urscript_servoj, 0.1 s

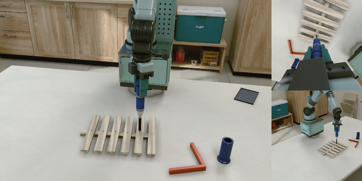R joints -22 30 -17 116 13 36 52, 425 33 218, 1 -1 -100, -82 -58 0, 32. Camera 1276 149 682, -87 -14 -47, -16 99 1
servoj([-0.3873, 0.5177, -0.2908, 2.0186, 0.2197, 0.6275, 0.9128])
rq_move(169)

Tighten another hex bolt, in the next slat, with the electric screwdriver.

servoj([-0.3878, 0.5181, -0.2913, 2.0181, 0.2192, 0.6282, 0.9137])
rq_move(255)
